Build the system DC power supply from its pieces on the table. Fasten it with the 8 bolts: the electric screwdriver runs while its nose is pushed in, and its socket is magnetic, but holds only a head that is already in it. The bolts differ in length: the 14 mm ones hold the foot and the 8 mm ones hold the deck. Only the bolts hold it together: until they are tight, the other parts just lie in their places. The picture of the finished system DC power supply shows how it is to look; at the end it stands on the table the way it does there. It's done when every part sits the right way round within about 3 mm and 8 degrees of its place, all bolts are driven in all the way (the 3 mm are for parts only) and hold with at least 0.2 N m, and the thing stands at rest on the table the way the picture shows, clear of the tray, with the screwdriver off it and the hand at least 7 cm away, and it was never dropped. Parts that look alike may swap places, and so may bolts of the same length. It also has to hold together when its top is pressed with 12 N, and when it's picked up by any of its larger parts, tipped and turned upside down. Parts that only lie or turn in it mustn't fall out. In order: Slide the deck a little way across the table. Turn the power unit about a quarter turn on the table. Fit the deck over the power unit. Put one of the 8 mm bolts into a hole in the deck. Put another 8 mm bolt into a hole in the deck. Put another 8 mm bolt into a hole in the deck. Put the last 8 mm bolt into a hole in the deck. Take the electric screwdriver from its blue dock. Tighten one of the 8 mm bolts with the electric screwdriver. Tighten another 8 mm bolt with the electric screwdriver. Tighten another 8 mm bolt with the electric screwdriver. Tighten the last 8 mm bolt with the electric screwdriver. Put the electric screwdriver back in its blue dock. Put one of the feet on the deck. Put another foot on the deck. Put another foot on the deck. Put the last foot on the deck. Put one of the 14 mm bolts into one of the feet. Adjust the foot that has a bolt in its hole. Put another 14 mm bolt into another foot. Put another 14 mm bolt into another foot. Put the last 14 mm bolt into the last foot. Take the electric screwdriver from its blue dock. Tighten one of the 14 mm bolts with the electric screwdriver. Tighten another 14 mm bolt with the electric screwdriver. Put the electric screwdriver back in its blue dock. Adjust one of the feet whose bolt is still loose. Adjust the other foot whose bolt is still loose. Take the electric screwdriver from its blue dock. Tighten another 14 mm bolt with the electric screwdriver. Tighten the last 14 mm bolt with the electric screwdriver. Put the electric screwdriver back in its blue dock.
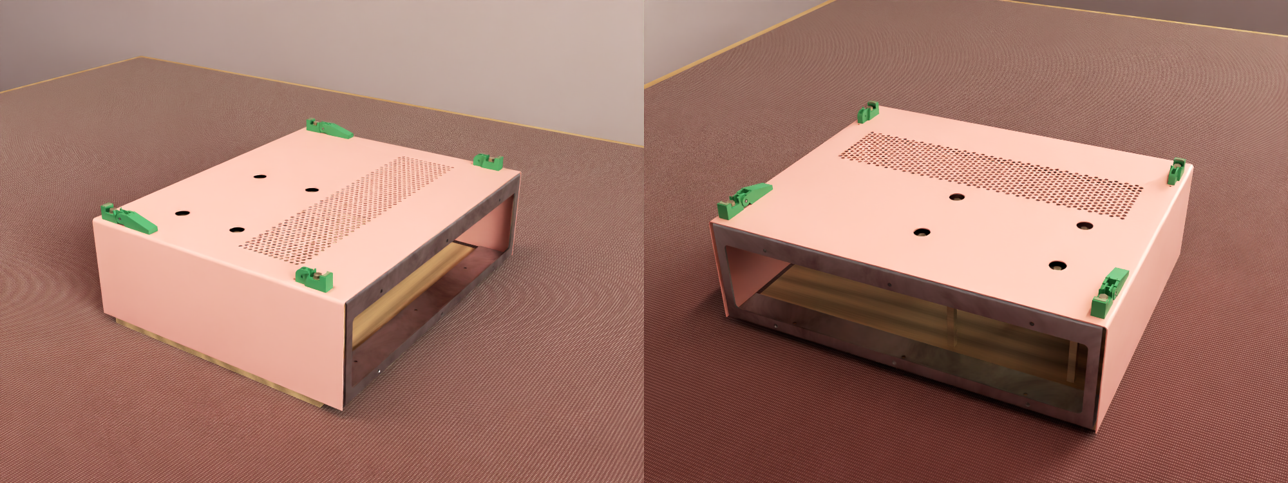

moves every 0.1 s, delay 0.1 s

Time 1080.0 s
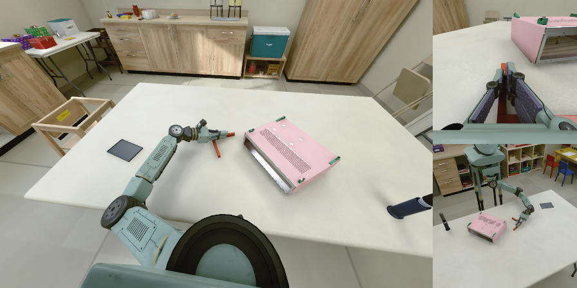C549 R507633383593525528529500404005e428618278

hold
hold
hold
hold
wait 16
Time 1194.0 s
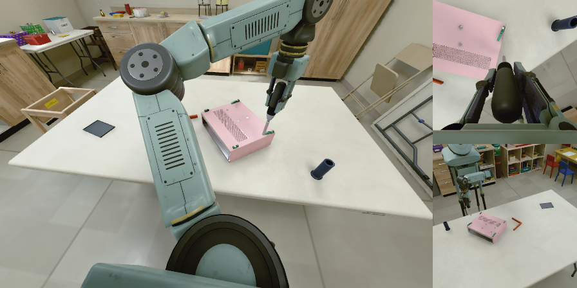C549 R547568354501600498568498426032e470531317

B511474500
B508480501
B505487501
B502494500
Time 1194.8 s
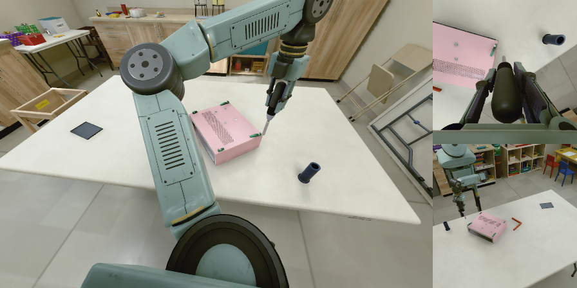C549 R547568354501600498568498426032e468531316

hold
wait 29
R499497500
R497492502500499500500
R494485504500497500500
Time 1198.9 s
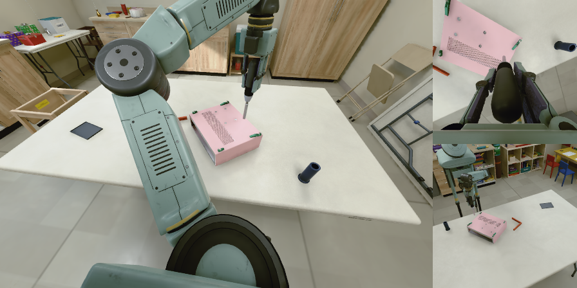C549 R522557369502600498582497443032e460529311

R459500526500491501500
R460499525500491500500
R460499524501492500500
R459499525501492500500
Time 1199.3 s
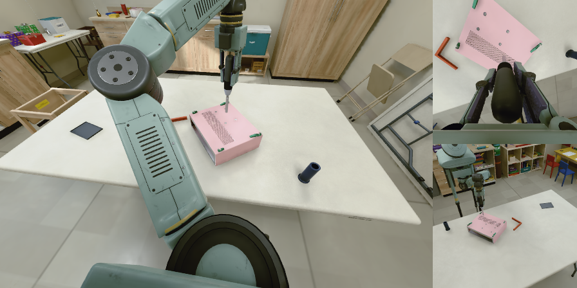C549 R504557380502600498589497455032e458531311

R459499525500491500500
R459499526500491501500
R461501526501492501500
R461506525501491501500
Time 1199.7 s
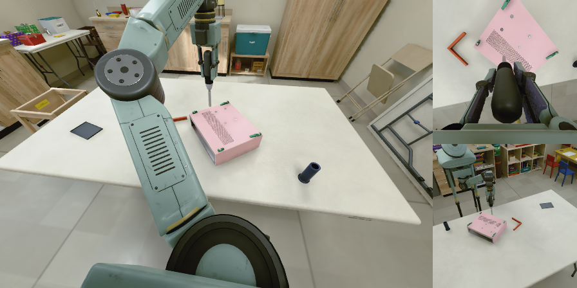C549 R486557391503600498594497467032e461533314

R465514524501491501500
R470522522501491501500
R479527515501492500500
R486527510501494500500
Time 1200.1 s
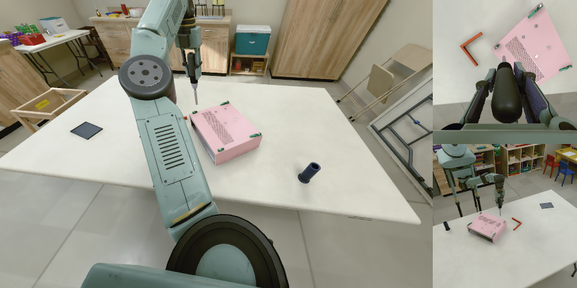C549 R471565401503600499598497480032e464538318

R492520505500496500500
R496512503500497500500
hold
hold
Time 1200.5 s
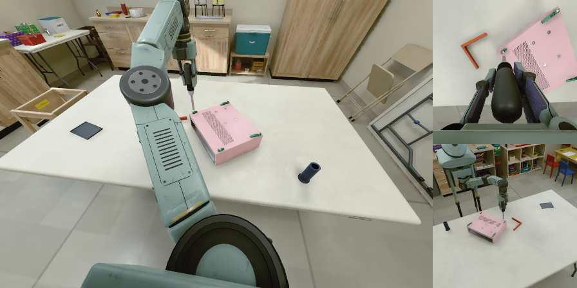C549 R467573403503600499599497486032e461541318

hold
hold
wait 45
R500500501
R500502505
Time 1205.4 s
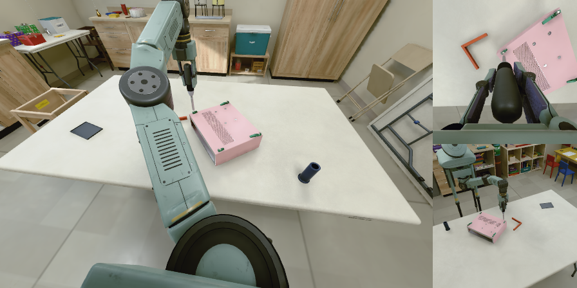C549 R468573403503600499599497486032e461541319

R500504507
R500505506
R500505504
R500505502
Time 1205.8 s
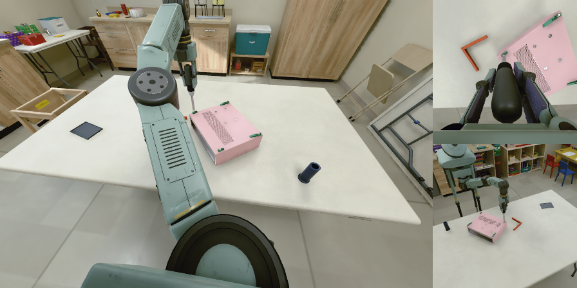C549 R467575406503600499599497486032e465543321

R500503501
hold
hold
hold
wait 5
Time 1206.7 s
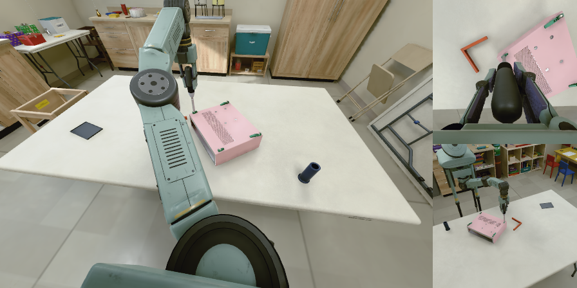C549 R467576407503600499599497486032e464544321

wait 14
R500499499
R499500499
R499501500
R500501500
hold
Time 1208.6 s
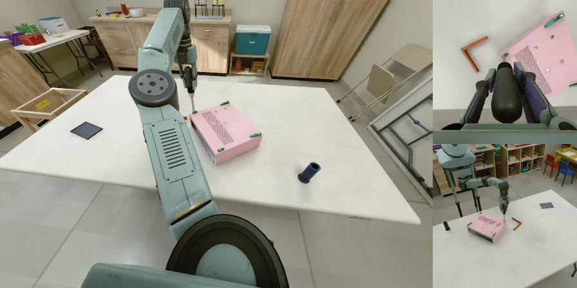C549 R467577406503600500599497486032e464544321

hold
hold
hold
hold
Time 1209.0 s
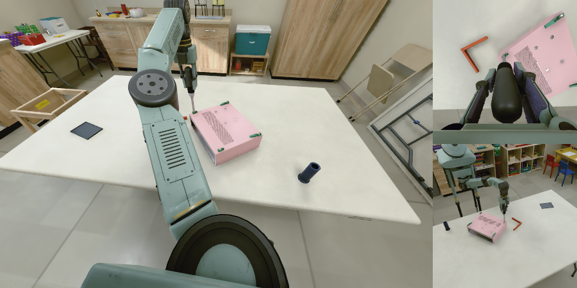C549 R467577406503600500599497486032e464544321

hold
hold
hold
hold
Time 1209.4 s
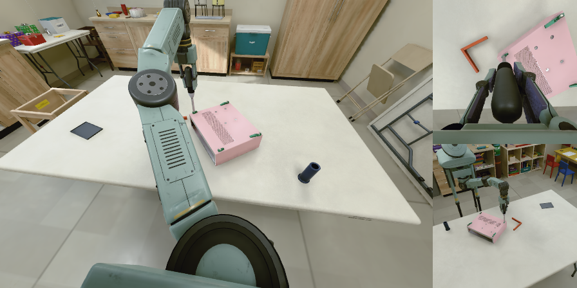C549 R467577406503600500599497486032e464544321

hold
hold
hold
hold
hold
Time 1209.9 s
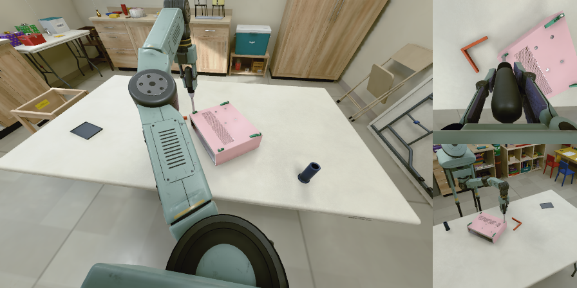C549 R467577406503600500599497486032e464544321

hold
hold
hold
hold
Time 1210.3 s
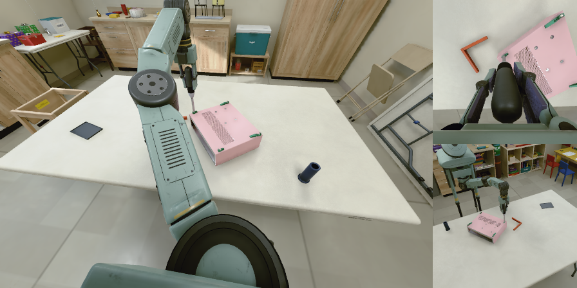C549 R467577406503600500599497486032e464544321

hold
hold
hold
hold
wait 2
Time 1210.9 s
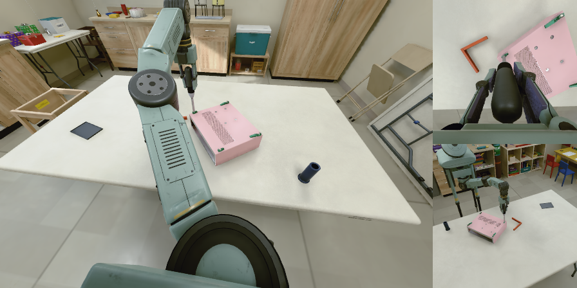C549 R467577406503600500599497486032e464544321

hold
hold
R501501500
hold
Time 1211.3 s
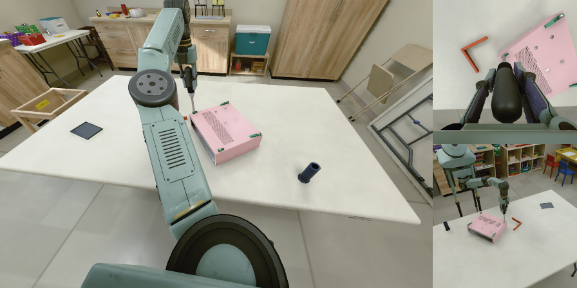C549 R467577406503600500599497486032e464544321

hold
hold
hold
hold
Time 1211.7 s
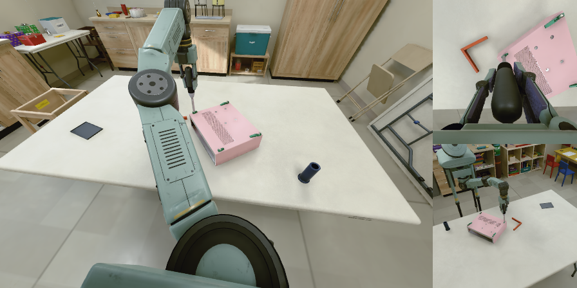C549 R468577406502600500599498486032e464544321

hold
hold
hold
hold
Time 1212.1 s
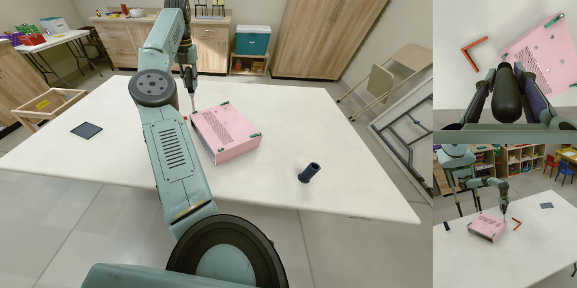C549 R468577406502600500599498486032e464544321

hold
hold
hold
hold
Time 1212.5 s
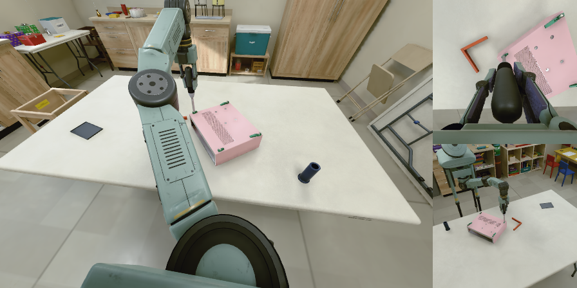C549 R468577406502600500599498486032e464544321

hold
hold
hold
hold
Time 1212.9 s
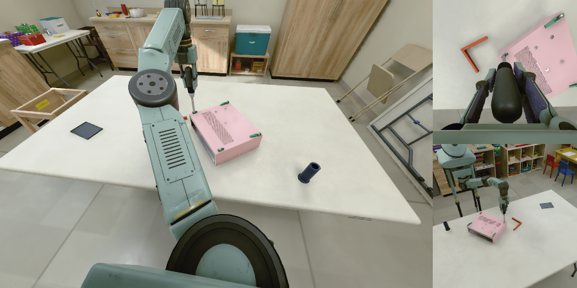C549 R468577406502600500599498486032e464544321

hold
hold
hold
hold
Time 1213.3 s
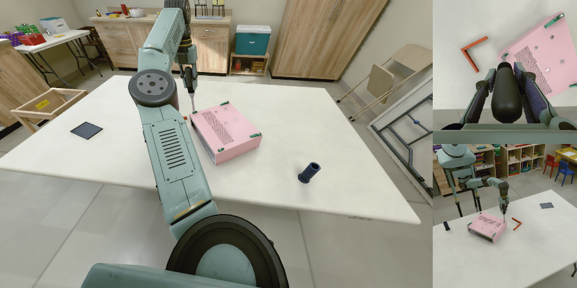C549 R468577406502600500599498486032e464544321

hold
hold
hold
hold
hold
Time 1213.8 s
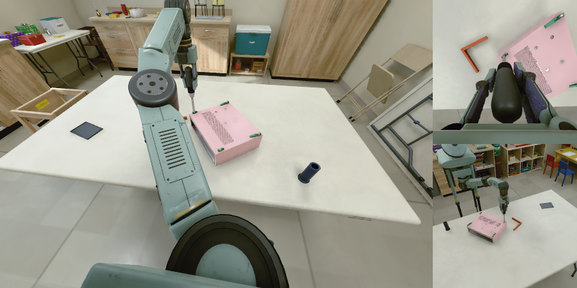C549 R468577406502600500599498486032e464544321

hold
R500501500
R500502500
R500503500
